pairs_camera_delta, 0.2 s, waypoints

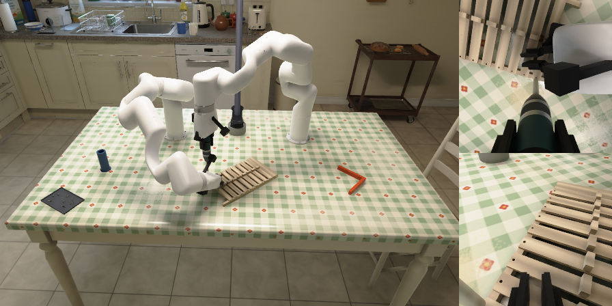R -57 107 1337, 42 -2 91, 87 28 -40, 11. L -93 -43 1264, 0 82 57, -57 47 -67, 34. Camera 891, 1 -82 -57

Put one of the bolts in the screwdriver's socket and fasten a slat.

R: position x=+0 y=+2 z=+2 rotation rx=+0.0 ry=-0.1 rz=+0.1 | L: position x=+0 y=+0 z=+0 rotation rx=-0.1 ry=+0.0 rz=+0.0 grip=-34
